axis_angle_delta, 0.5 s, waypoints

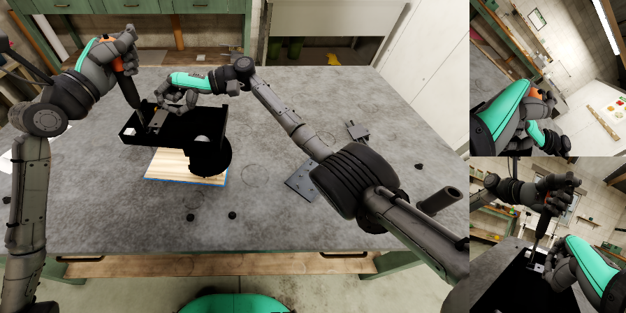R 556 168 215, -23 63 -74, 19 77 60, 0, tips 17 41 106, 20 52 107, 7 44 64, -10 42 57, -21 41 52. L 550 161 381, 46 -89 8, -88 -46 -8, 0, tips 37 -65 102, 20 -36 71, 5 -35 70, -9 -31 65, -22 -31 60. Base. Camera 135 -2 531, 64 -1 -77, -1 -100 0

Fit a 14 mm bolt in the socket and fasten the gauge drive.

right position: 0.0 0.1 -0.1; gripper: 0.1; thumb: 0.1 0.4 -0.2; index: 0.0 -0.3 -0.1; middle: 0.0 0.0 0.0; ring: 0.0 0.0 0.0; little: 0.0 0.0 0.0
left position: 0.0 0.1 -0.4; rotation: -0.54 0.83 -0.10 0.1; thumb: -0.3 -0.8 -0.5; index: 0.2 -0.7 -1.6; middle: 0.0 -0.9 -1.7; ring: 0.0 -1.0 -1.2; little: -0.1 -1.0 -1.3
base: 0.0 0.0 0.0
